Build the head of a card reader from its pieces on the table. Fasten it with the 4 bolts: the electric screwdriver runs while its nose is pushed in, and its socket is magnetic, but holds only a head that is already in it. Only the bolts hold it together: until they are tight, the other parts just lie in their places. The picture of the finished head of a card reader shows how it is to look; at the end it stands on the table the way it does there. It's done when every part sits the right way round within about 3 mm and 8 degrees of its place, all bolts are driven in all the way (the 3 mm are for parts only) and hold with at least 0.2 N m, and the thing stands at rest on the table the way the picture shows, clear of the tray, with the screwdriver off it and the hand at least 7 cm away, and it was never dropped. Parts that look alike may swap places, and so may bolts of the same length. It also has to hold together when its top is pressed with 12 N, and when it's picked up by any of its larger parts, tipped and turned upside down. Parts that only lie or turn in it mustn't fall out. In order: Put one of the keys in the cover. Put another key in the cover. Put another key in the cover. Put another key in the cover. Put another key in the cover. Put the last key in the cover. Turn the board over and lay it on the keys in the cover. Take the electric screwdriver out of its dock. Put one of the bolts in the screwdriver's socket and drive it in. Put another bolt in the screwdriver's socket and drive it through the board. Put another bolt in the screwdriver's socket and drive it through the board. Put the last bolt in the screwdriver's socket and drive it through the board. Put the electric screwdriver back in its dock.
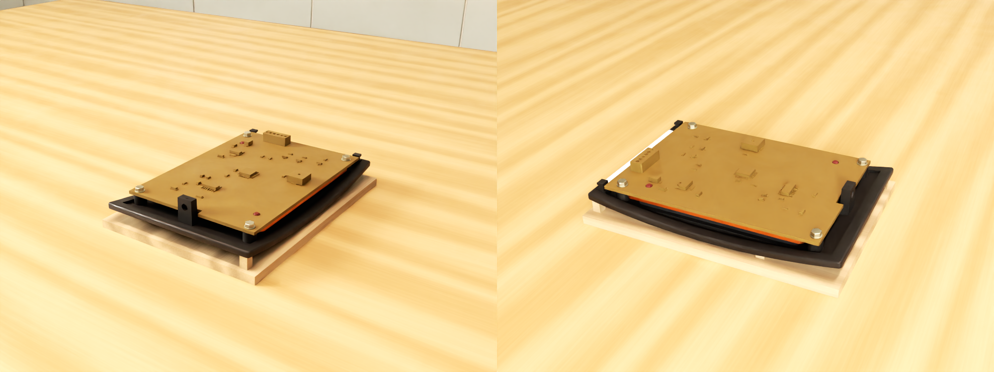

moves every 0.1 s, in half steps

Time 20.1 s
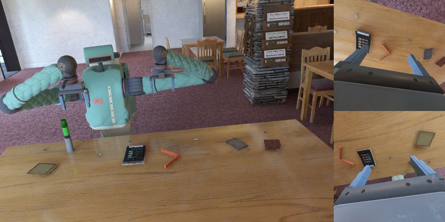C523 R381615560500600500400500497110e275614602 L487622621499600499600501504110e566623701

R497498503 L498496501
hold
L497498503
hold
hold
hold
L498496501
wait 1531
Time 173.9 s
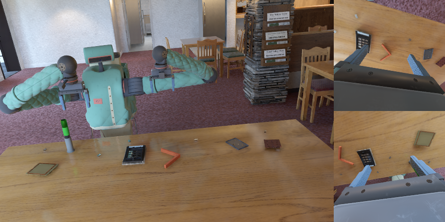C523 R381615560500600500400500496110e275614602 L487622621499600499600501504110e566623701

R498492501 L497492503
R498484501 L497484503e500488494
R499472504 L498470501e499474496
R499458504e509466496 L497458503e499460496
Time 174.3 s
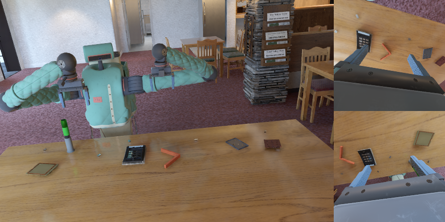C523 R381611560500600500400500496110e275611602 L487618621499600499600501504110e566620701

R497450503e509458496 L497450503e500456494
R498438501e507446496 L498438501e500442494
R498436501e508444494 L498434501e500436494
R497430503e509438492 L497430503e500434494
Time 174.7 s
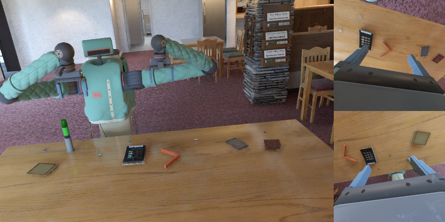C523 R381598560500600500400500496110e275599602 L487605621499600499600501504110e566608701

R497426503e507434492 L499426504e502430492
R497428503e507434490 L499426504e502430492
R498432501e506438487 L498432501e505434489
R498440501e504444485 L498438501e505438489
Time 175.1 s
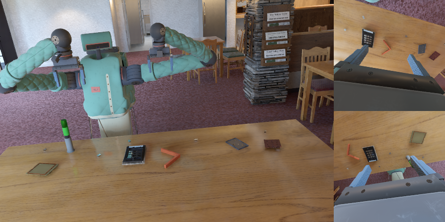C523 R381583560500600500400500497110e276584603 L487591621499600499600501504110e565594702

R498450501e503454482 L498450501e508448488
R498458501e503462482 L497456503e508456488
R499468504e503474482 L497470503e508468488
R499482504e503488482 L497482503e508482488
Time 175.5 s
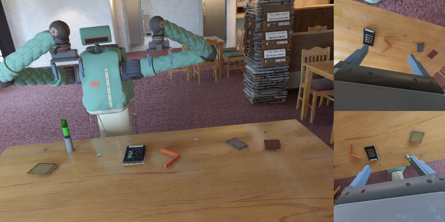C523 R381576560500600500400500497110e275576603 L487583621499600499600501504110e565585702

hold
hold
hold
hold
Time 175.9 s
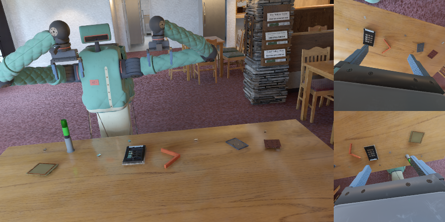C523 R381576560500600500400500496110e275575603 L487583621499600499600501504110e566585701

hold
R497496503
hold
hold
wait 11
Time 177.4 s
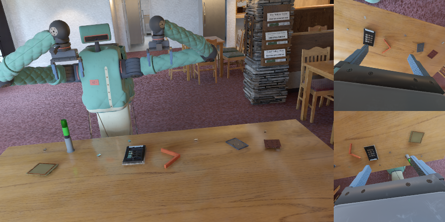C523 R381576560500600500400500496110e275575603 L487583621499600499600501504110e566584701

B500503500
B500510500
B500520500
B500530500
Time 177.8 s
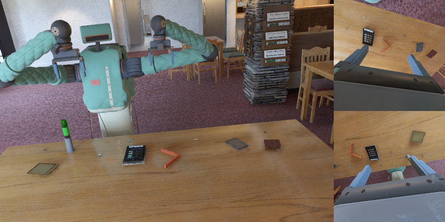C523 R384576560500600500400500496110e280575603 L491583621500600499600500504110e570585702

B500537500
B500543501
B500546501
B500547500
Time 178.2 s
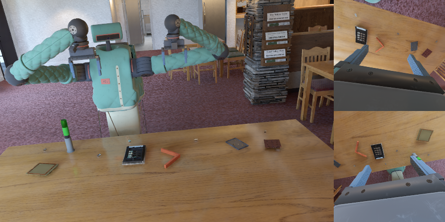C523 R401576561500600500400500496110e298575603 L508583622499600499600501504110e588585703

B500545501
B500541501
B500535501
B500528500
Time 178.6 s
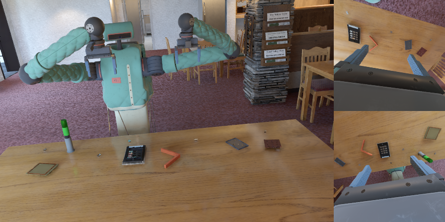C523 R421576562500600500400500496110e315575604 L528583623499600499600501504110e605584703

B500518500
B500508501
hold
hold
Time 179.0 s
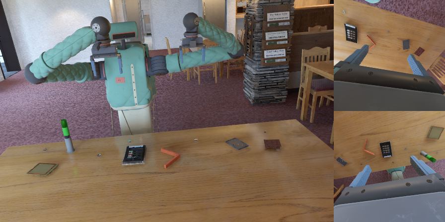C523 R426576562500600500400500496110e319575604 L532583623499600499600501504110e610584703

hold
hold
hold
hold
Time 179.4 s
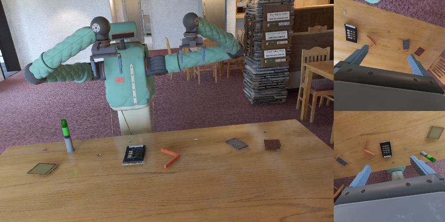C523 R426576562500600500400500496110e321575604 L532583623499600499600501504110e610585704

hold
hold
hold
hold
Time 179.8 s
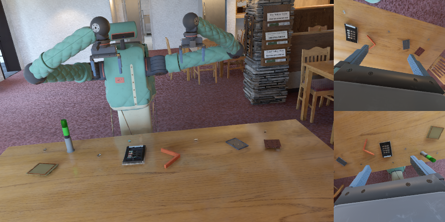C523 R426576562500600500400500496110e320575604 L532583623499600499600501504110e610584704

hold
hold
hold
hold
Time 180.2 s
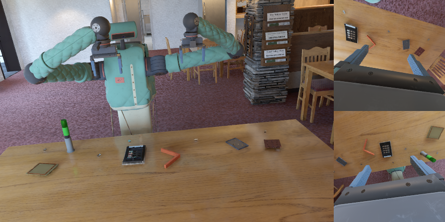C523 R426576562500600500400500496110e320575604 L532583623499600499600501504110e610585704

hold
hold
hold
hold
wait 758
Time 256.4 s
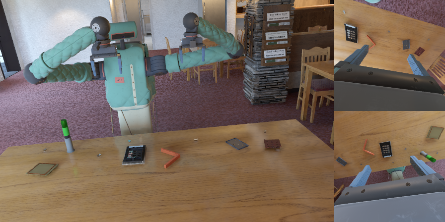C523 R426576562500600500400500496110e320575604 L532583623499600499600501504110e610584704

L497500503
L495510503500506500500
L493526502500514500500
L491554502500526500500
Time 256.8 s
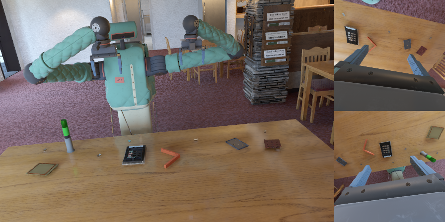C523 R426576562500600500400500496110e320575604 L532588623499600499600501497110e611586705

L487578500500538500460
L485588500500544500460
L487592500498546499460
L487596502498546499460e507526512
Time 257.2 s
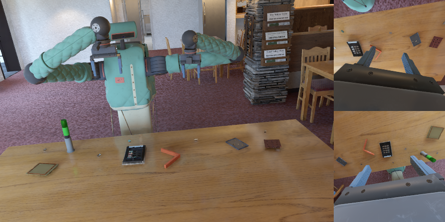C523 R426576562500600500400500496110e320575604 L530608623499600499594500465070e612593707

L487600502500546500460
L487600500500546500460
L487600500500546500480
L490600499500548500500
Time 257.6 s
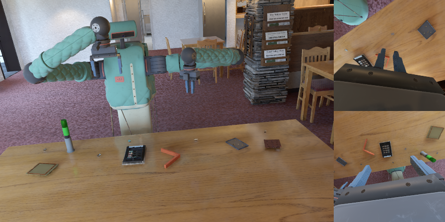C523 R426576562500600500400500496110e320574604 L527630622499600500576501435022e614598710

L490596499500546500500
L487598500498548501500
L487594500498546501500
L487598500500546500500e497516489
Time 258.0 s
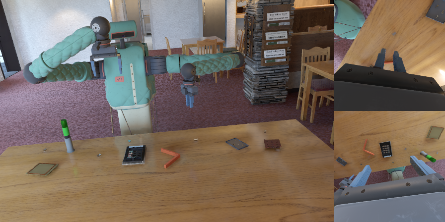C523 R426576562500600500400500496110e320574604 L526652622499600500549501413022e614603711

L487600500500548500500
L490596499498548499500
L493598502498546499500
L493598502500546500500
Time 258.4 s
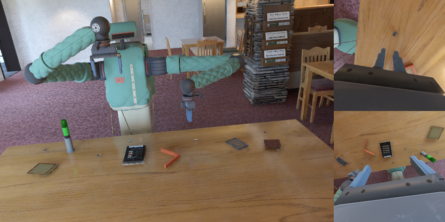C523 R426576562500600500400500496110e320575604 L524674621499600500515500401022e614607709

L492596500500546500500e493516473
Re510506495 L494592498498544499500
L496584499498540499500e493514473
L498562501500530500500
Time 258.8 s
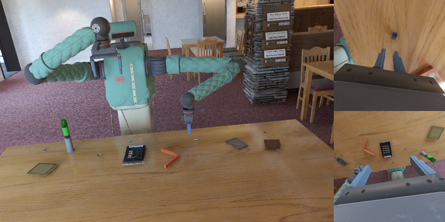C523 R426576562500600500400500496110e320575604 L523694621499600501484501401022e613611706

L497536503500520500500
L499518504498510499500
hold
L498496501
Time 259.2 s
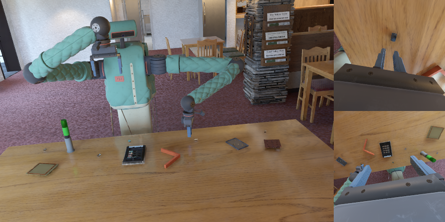C523 R426576562500600500400500496110e320574604 L523698621500600500477500403022e613612705

hold
hold
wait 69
L499498502
L504500499
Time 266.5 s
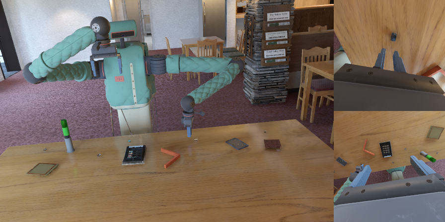C523 R426576562500600500400500496110e320574604 L523698621500600500477500403022e613612705

L513504498500498500500
L527510493
L536514490500498500500
L532516491500498500500
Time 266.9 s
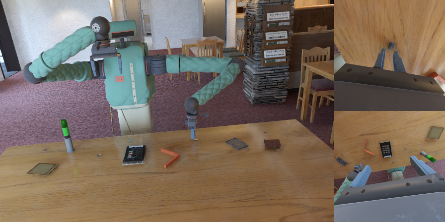C523 R426576562500600500400500496110e320574604 L530701619499600500479500402022e613612707

L523514494500498500500
L511510497
L504506499
hold
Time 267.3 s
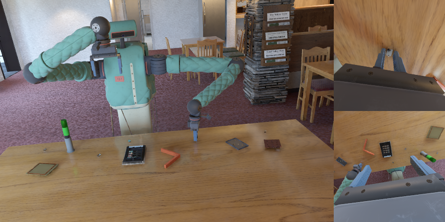C523 R426576562500600500400500496110e320574604 L532703618499600500479500402022e613612708

hold
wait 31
L498498501
L498502501
L497502503500500500495
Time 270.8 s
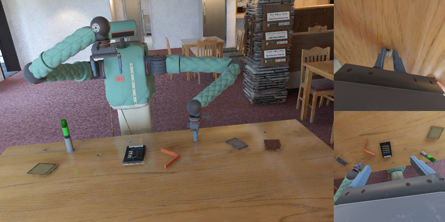C523 R426576562500600500400500496110e320574604 L532704618499600500479500402022e613613708

hold
hold
L499498502500500500495
hold
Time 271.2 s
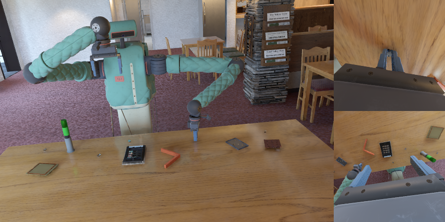C523 R426576562500600500400500496110e320574604 L532704618499600500479500402014e613613708

L498498501500500500496
hold
L498496501500500500496
L498496501500500500505
hold
L499498502
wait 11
L498494501
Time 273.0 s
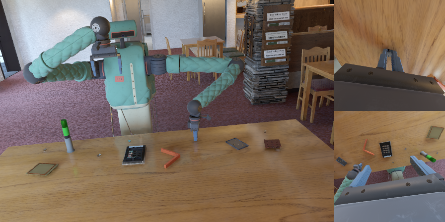C523 R426576562500600500400500496110e320574604 L532704618499600500479500402013e613613708

L496486501
L490472499500498500500
L473454492
L453440482500496500500
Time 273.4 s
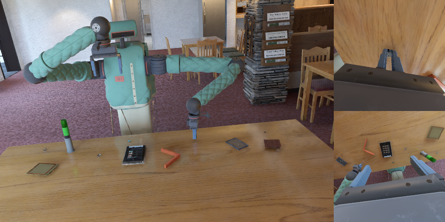C523 R426576562500600500400500496110e320574604 L530699617499600500480500402013e613612707

L429440473501496498500e481492423
Re512504495 L412446468500496500500
L400458464500494500500e464494389
L399470462500494500500
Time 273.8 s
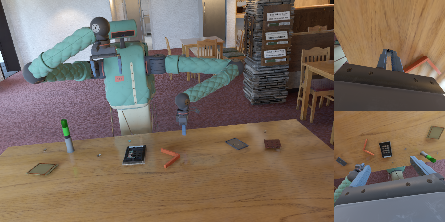C523 R426577562500600500400500496110e319575604 L512689610499600501484501401013e608611689

L400472458498494499500
L401488462500494500500e446504388
L401492462500496500500
L399494462500496500500
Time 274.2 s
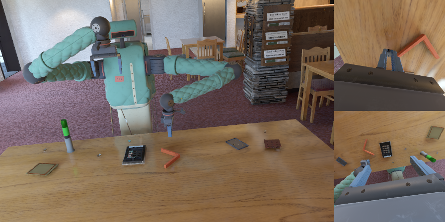C523 R426576562500600500400500496110e320574604 L491685601500600501488501401013e597610665

L394496462499494502500e429508395
L392498464498494501500
L394500464498496499500
L395504461500494500500
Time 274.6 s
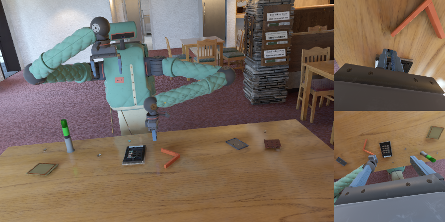C523 R426576562500600500400500496110e320575604 L468685593499600500492500400013e581612645

L395514461500494500500e409518413
L399522462498496501500
L406528466498496501500
L421538472500496500500
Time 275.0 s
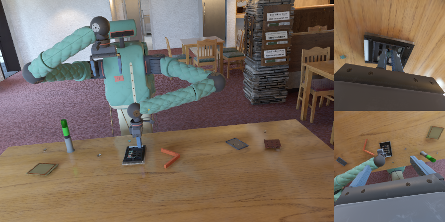C523 R426576562500600500400500496110e320574604 L447691584499600501496501400013e563616628

L444538479500496500500e443526460
L465538490
L487526496
L498512501
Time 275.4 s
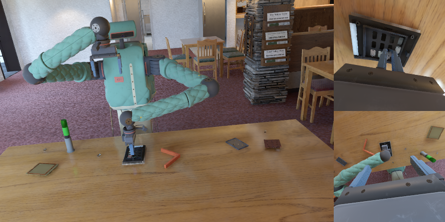C523 R426576562500600500400500496110e320574604 L438698581499600501498501400013e555620622

hold
hold
L500498500
hold
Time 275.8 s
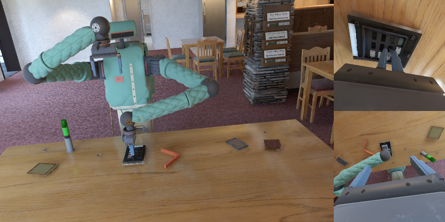C523 R426576562500600500400500496110e320574604 L438699581499600501498501400013e555620623

hold
hold
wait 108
L499498502
L501500502
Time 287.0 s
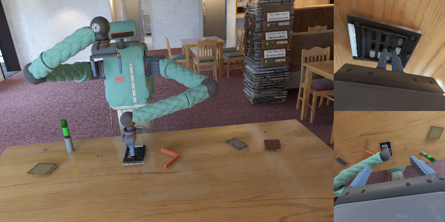C523 R426576562500600500400500496110e320574604 L439699581499600501498501400013e555620623

L503502503498498499500
L505502504
hold
L501500502
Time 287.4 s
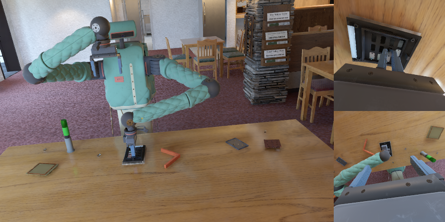C523 R426576562500600500400500496110e320574604 L440700581499600500499500400013e556621623

hold
hold
L499496502
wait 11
L499500502
L499502502
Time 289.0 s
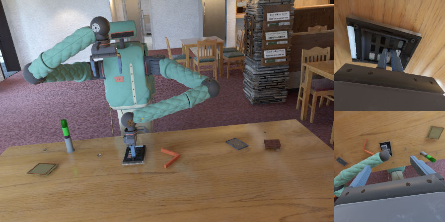C523 R426576562500600500400500496110e320574604 L440701581499600500499500400013e556621623

L498502501
L498502501
hold
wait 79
L499498502500500500514
